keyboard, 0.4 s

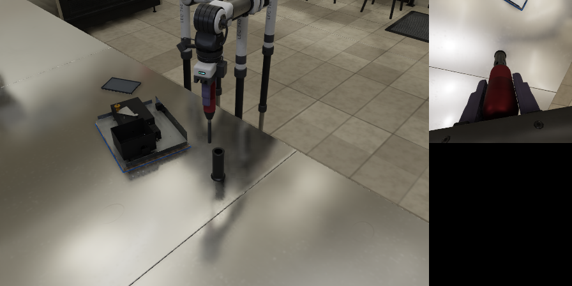R -16 561 868, -2 100 1, 32 0 95, 36. Base. Camera 856, 0 64 77, 100 0 0

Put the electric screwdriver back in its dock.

> d24 f1 s15 x36
